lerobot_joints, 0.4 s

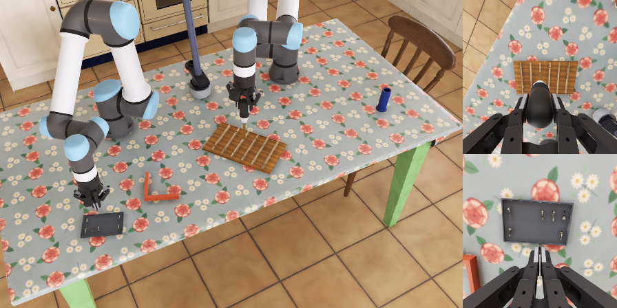R joints -39 8 125 136 89 156, 504 -603 842, 6 -2 -100, -27 -96 0, 2. L joints 33 11 86 97 90 -19, 473 -1 1053, 1 0 -100, -79 -62 -1, 36. Camera 1603 -565 2151, -62 28 -73, 42 91 -1
{"right_j1.pos": -39.2, "right_j2.pos": 7.9, "right_j3.pos": 124.9, "right_j4.pos": 135.7, "right_j5.pos": 88.7, "right_j6.pos": 156.4, "right_grip.pos": 2, "left_j1.pos": 32.6, "left_j2.pos": 11.4, "left_j3.pos": 85.5, "left_j4.pos": 97.4, "left_j5.pos": 90.5, "left_j6.pos": -19.2, "left_grip.pos": 42}

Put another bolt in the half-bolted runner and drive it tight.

{"right_j1.pos": -34.9, "right_j2.pos": -4.8, "right_j3.pos": 129.2, "right_j4.pos": 133.0, "right_j5.pos": 82.9, "right_j6.pos": 142.6, "right_grip.pos": 0, "left_j1.pos": 32.6, "left_j2.pos": 11.4, "left_j3.pos": 85.5, "left_j4.pos": 97.4, "left_j5.pos": 90.5, "left_j6.pos": -19.2, "left_grip.pos": 31}
